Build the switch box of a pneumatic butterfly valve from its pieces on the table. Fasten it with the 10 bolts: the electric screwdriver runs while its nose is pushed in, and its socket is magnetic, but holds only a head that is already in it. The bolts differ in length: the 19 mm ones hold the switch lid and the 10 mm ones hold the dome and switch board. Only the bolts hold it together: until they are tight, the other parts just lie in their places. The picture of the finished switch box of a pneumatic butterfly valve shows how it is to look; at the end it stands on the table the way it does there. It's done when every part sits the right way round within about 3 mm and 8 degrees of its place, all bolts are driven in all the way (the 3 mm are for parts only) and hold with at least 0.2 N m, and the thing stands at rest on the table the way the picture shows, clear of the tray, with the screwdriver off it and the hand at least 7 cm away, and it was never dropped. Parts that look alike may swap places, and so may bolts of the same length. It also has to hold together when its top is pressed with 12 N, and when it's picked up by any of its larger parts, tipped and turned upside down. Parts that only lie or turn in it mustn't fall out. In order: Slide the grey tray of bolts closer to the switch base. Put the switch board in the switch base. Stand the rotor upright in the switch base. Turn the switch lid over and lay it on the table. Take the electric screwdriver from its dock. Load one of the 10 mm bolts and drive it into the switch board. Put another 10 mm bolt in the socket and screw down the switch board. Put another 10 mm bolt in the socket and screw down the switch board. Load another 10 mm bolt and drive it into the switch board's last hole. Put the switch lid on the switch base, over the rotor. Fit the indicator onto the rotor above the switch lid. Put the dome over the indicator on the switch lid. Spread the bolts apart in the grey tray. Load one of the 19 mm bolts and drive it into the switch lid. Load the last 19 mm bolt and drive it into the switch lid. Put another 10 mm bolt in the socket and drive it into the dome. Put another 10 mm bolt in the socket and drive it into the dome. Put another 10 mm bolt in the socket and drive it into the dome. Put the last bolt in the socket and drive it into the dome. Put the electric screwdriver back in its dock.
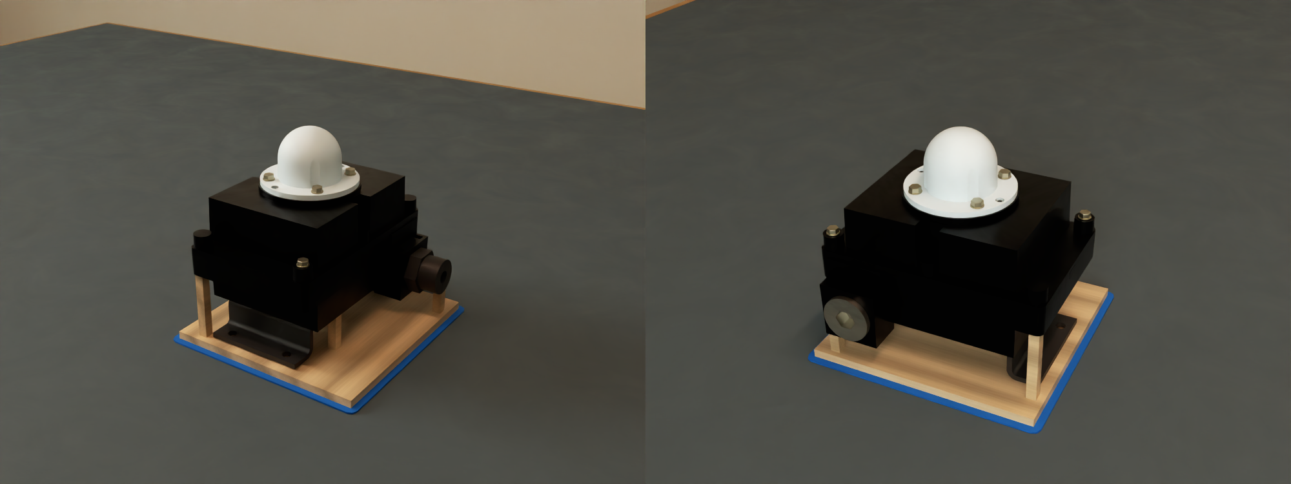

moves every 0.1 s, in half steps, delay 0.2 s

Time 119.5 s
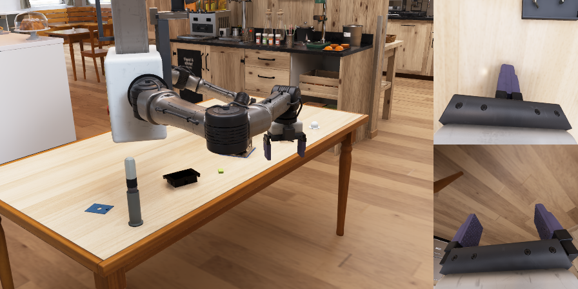C521 R543633572502600499598499520094e501586503 L537684795533587537577498436000e446611783

L447502476
L445502474
L445502474
L447502474
L445502476
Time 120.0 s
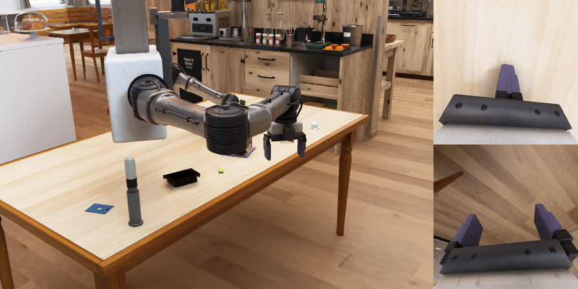C521 R543633572502600499598499520094e501586503 L523685789533587537577498436000e435607786

L445504476
L443504474
L443504474
L441504474
L443504474
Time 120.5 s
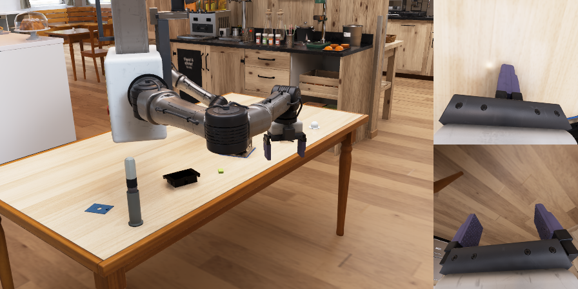C521 R543633572502600499598499520094e501586503 L510685783533587537577498436000e426602787

L443504474
L441504474
L439502474
L441504474
L443504476
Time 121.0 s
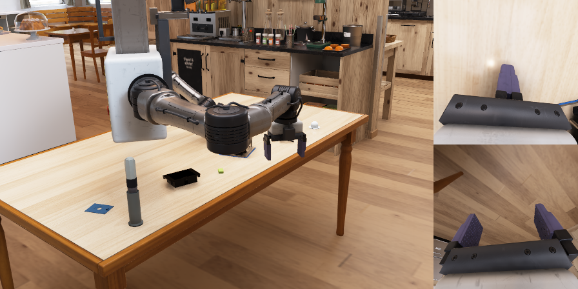C521 R543633572502600499598499520094e501586503 L496685777533587537577498436000e418596788

L443504476
L441502476
L439502476
L439502476
L443502478
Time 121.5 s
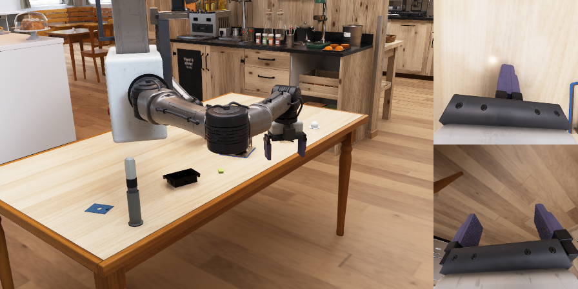C521 R543633572502600499598498520094e501586503 L482685771533586537577498436000e412590787

L445502478
L447504480
L453504480
L458504485
L468502489
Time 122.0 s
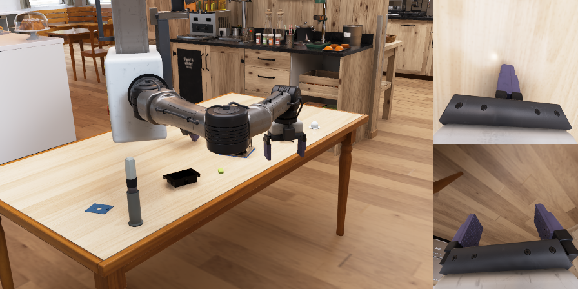C521 R543633572502600499598499520094e501586503 L467685765533587537577498436000e407584786

L478502493
L490502496
hold
hold
hold
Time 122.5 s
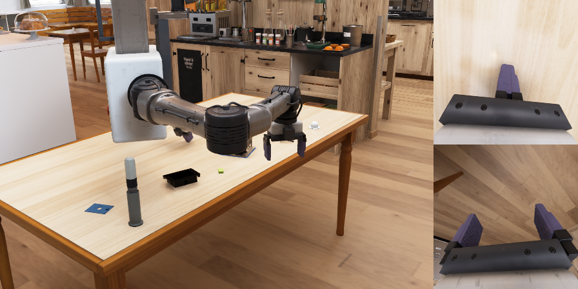C521 R543633572502600499598499520094e501586503 L461685764533587537577498436000e406583786

Le530486505
hold
hold
hold
hold
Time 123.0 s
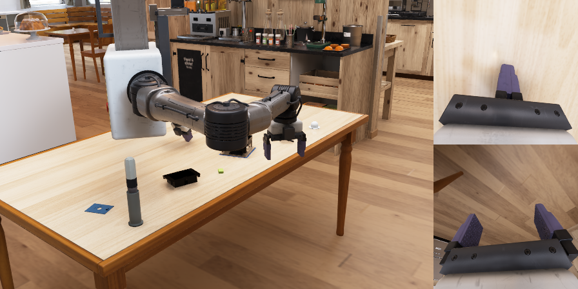C521 R543633572502600499598499520094e501584503 L461685763532587537577499436000e409580787

hold
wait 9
L502496500
L502490500
L502468500
L500448500
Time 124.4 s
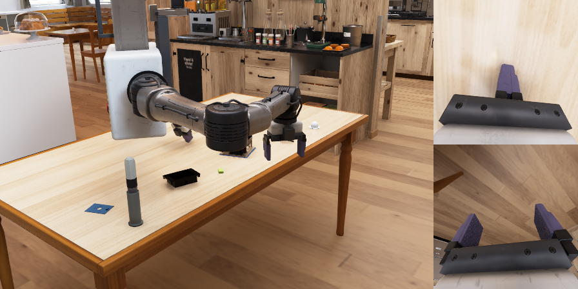C521 R543633572502600499598499520094e501585503 L461685763532587537577499436000e409581787

L498442500
L498452498
L498472498
hold
hold
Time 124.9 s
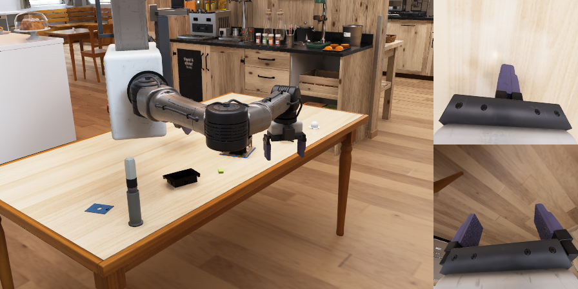C521 R543633572502600499598499520094e501585503 L461674763532587537577499436000e407570785

hold
hold
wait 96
L504500502
L516500507
L534500513
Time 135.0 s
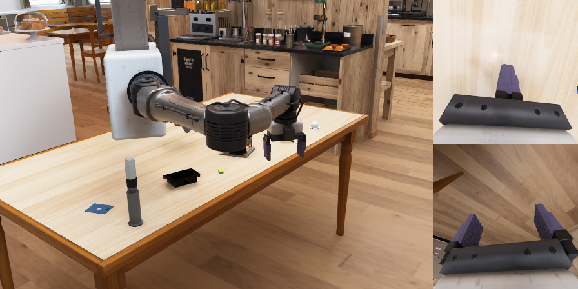C521 R543633572502600499598499520094e501585503 L461673763532587537577499436000e407569785

L557500524
L579500535
L593500541
L597500543
L601502545
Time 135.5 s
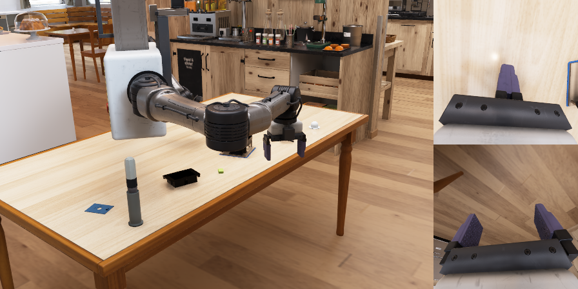C521 R543633572502600499598499520094e501585503 L474673769532587537577499436000e409573786

L601502543502500498500
L601502545
L601498545
L601496547
L601494545
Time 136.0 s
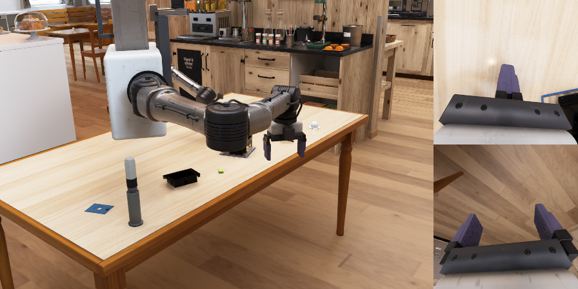C521 R543633572502600499598499520094e501585503 L502673781533587537577498436000e417594787

L601496545502500498500
L599498545e566560486
L599500545
L601500545
L601502543
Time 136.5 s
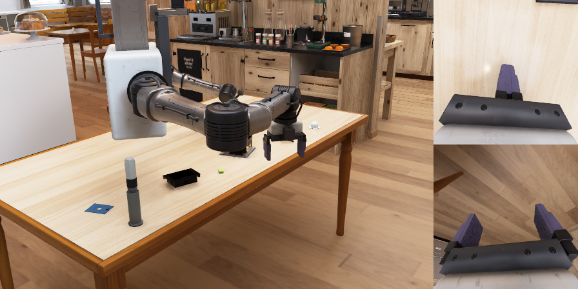C521 R543633572502600499598499520094e501585503 L528672793533587537577498436000e433611784

L599502543504500498500
L599500543
L599498545
L595498545
L587498543
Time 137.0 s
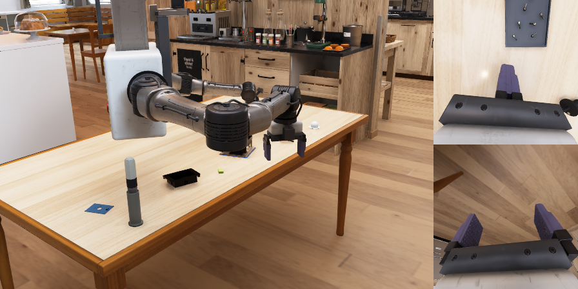C521 R543633572502600499598499520094e501585503 L551673802534586538577498436000e451619777

L565500530
L541500519
L518500511
hold
hold
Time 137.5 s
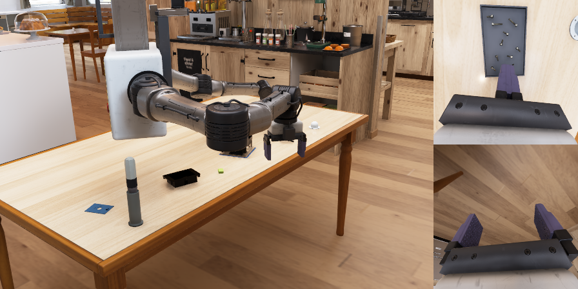C521 R543633572502600499598499520094e501585503 L568673810534586538577498436000e476619765

hold
hold
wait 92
L500506500
L500514500
L500526500
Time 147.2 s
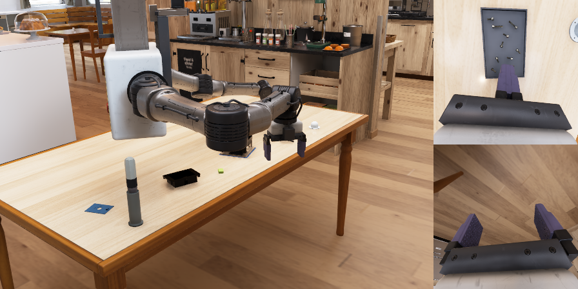C521 R543633572502600499598499520094e501585503 L568672810534586539577499436000e476619765

L502534500
L502538500
L500534500502500500500
L500526500
R500500500 L498518500
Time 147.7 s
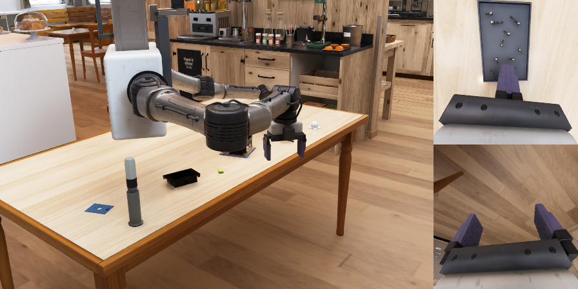C521 R543633572502600499598499520094e501585503 L568679811534586539577499436000e479621762

L500512500
L500512500
L502510500
L502506500
hold
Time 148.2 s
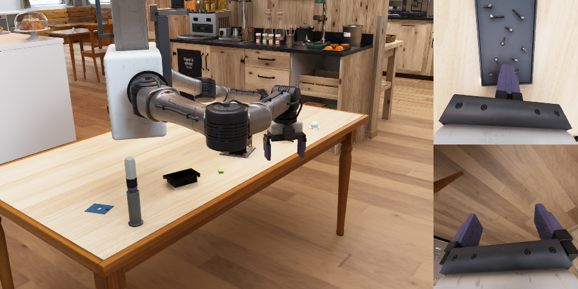C521 R543633572502600499598499520094e501585503 L568684811534585540577499436000e480623760

hold
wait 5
L500506498
L498508498
L494508498
L490508494498500500500
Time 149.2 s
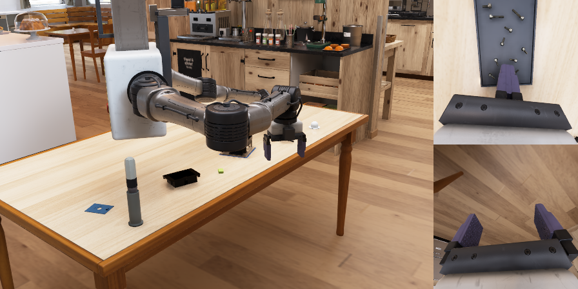C521 R543633572502600499598499520094e501585503 L568684811534585540577499436000e481623759

L484508491
L478508487496500504500
L472508485
L469508483
L465510479496500504500
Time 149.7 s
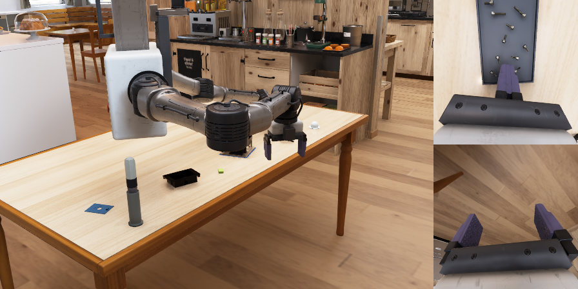C521 R544632572502600499598498520094e501585503 L567684810534586539577498436000e477624762

L463512477
L465514475
L471508481
L478500489
L480500491
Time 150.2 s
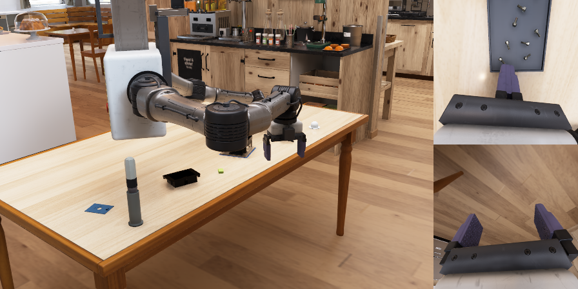C521 R543633572502600499598499520094e501585503 L559685806533587537577498436000e468625767

L484502491
L490502494
L494500498
hold
hold
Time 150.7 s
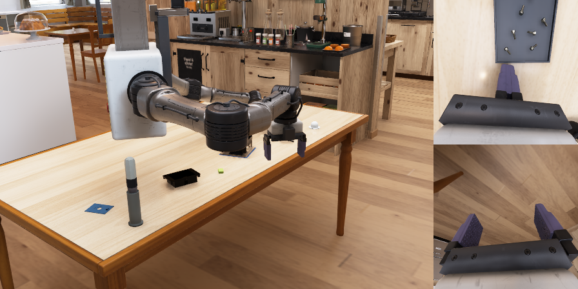C521 R543632572502600499598499520094e501585503 L555685804533587537577498436000e462626770

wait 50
L500496500500500500514
L500488500500500500510
L508470500
L518448505
L522438507
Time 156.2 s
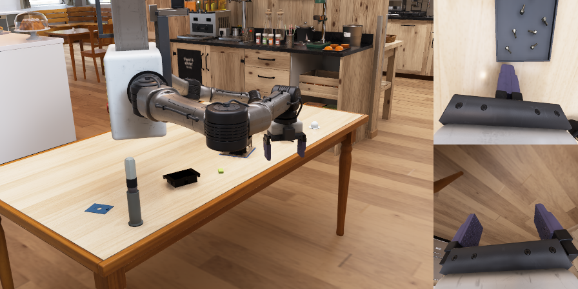C521 R543633572502600499598499520094e501585503 L555684804533587537577498436000e461625771

L520446507
L514466504
L506484502
hold
hold
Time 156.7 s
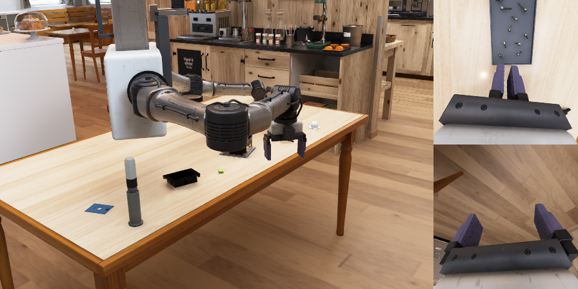C521 R543633572502600499598499520094e501585503 L560671805533587537577498436010e465621771

hold
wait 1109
L500496500
L500490500
L500486500
L498488500
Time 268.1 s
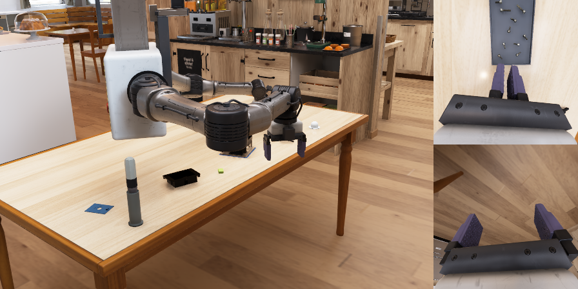C521 R543633572502600499598499520094e501585503 L560671805533587537577498436010e464620772

L498492500
hold
hold
hold
hold
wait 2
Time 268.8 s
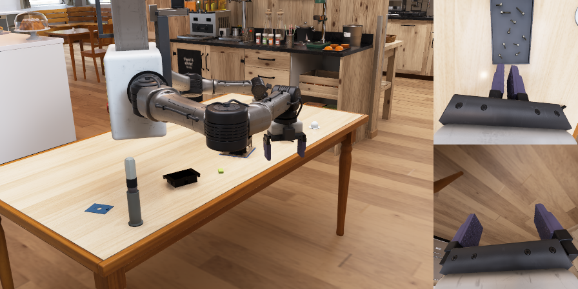C521 R543633572502600499598499520094e501585503 L559669805533587537577498436010e464620772

L496502502498494500500e500492502
L486506510492484500500
L473510519484470499500e496486508
L461516529478458499500e494482512
L449516536476444499500e491476516
L439514544472432497500e488474516
L428514548470420497500e486472516
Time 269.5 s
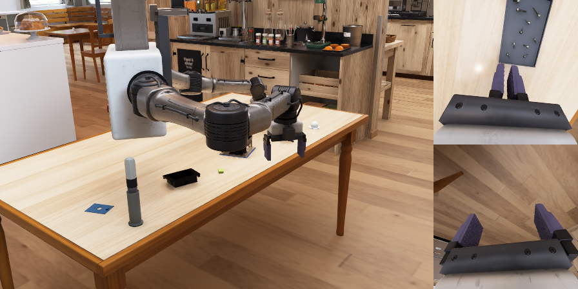C521 R543633572502600499598499520094e501585503 L555671809526590534587493452010e463617774

L420510554470412497500e483468517
L416506553472406499500e483470517
L414498553474402499500e481470517
L414492551476402497500e480472515
L418490549480406497500e480472513
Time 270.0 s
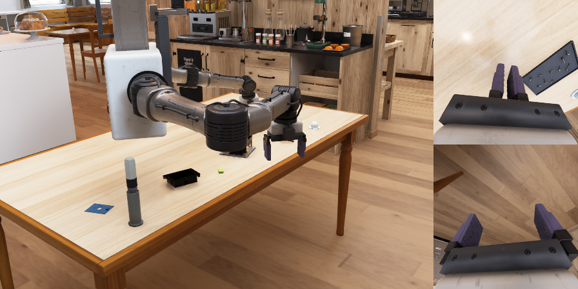C521 R543633572502600499598499520094e501585503 L535673824506598520594487532010e458608779

L425488544482412499500
L435488538486422500500e484482511
L445486530488434498500
L457488525492448498500
L471492517494466500500e494490504
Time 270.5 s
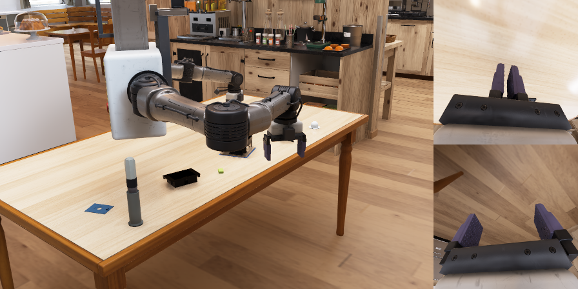C521 R543633572502600499598499520094e501585503 L515671837498600505543496590010e453603782

L486496508496482500500
hold
hold
L500500500
hold
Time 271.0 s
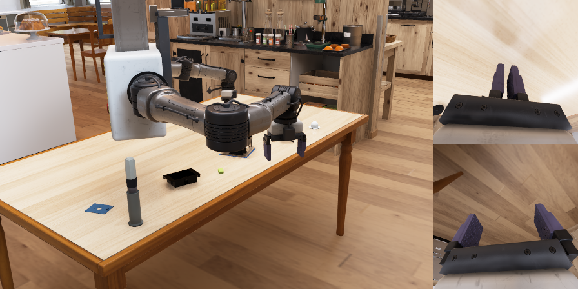C521 R543633572502600499598499520094e501585503 L509669840498600501522500597010e452601783

hold
L500500498
B500500492
B500500477
R500500498 B500500458
B500500444
B500500435
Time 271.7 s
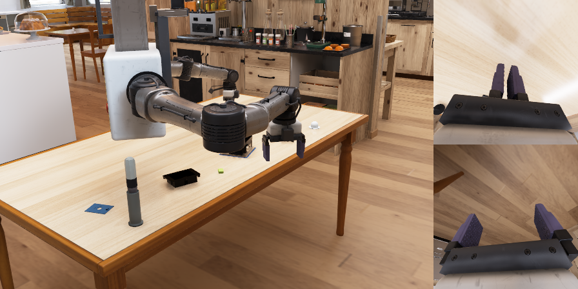C521 R540633568502600499599499516094e493585499 L517669837498600501527500596010e460601781

B500500434
L498500502 B500500439
B500500452
B500500469
hold
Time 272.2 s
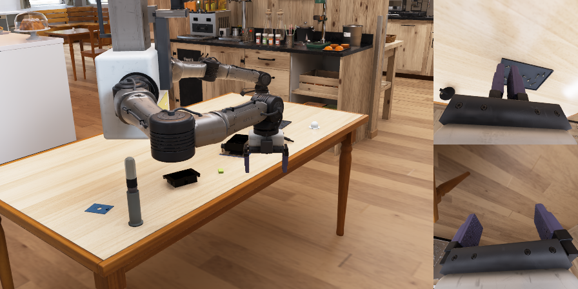C521 R525633545501600499600498496094e467585489 L556669814498600501545500589010e486601772

hold
hold
hold
hold
hold
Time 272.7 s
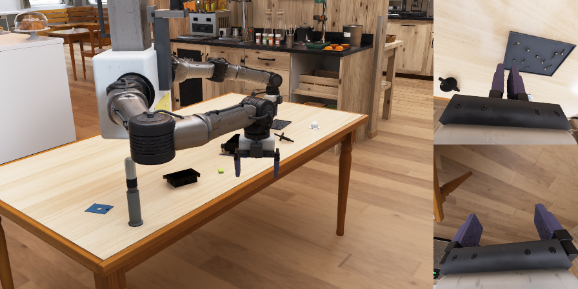C521 R520633541501600499600499491094e459585487 L565669807498600501550500587010e493601769

hold
hold
hold
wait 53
L500510502
L502520502
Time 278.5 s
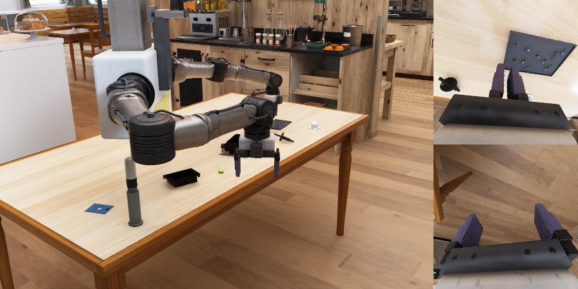C521 R520633540501600499600499491094e459585487 L565669807498600501550500587010e493601769

L502536500
L502546498
L500554498
L498554500
L500544502
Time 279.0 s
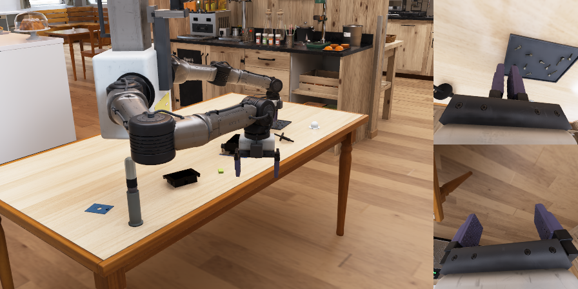C521 R520633540501600499600499491094e459585487 L565677807498600501550500586010e496605766

L502532500
L502520500
L500512500
hold
hold
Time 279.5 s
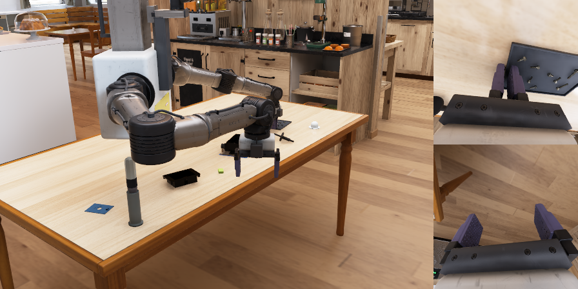C521 R520633540501600499600499491094e459585487 L565686807498600501550500587010e502613758

hold
R500500500 L500502500500500500490
hold
hold
hold
hold
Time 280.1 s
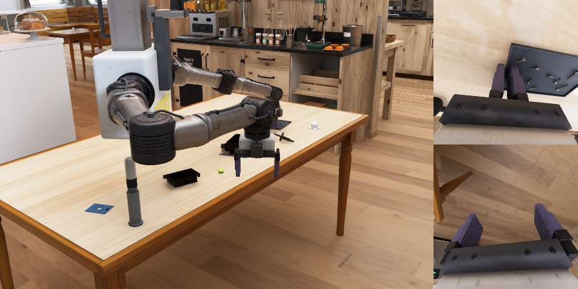C521 R520633540501600499600499491094e459585487 L565686807498600501550500587010e503613758

hold
hold
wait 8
L498502500
L496502498
L492502496
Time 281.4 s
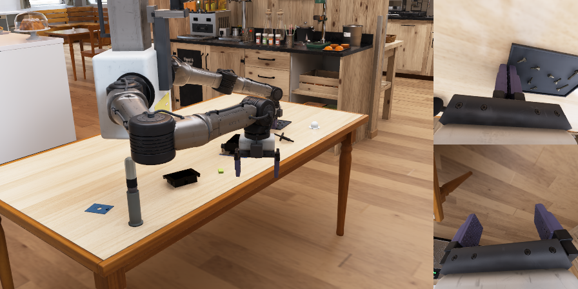C521 R520633540501600499600499491094e459585487 L565686807498600501550500586003e502613758

L486502494
L478502489
L472502485
L465502483
L457502479
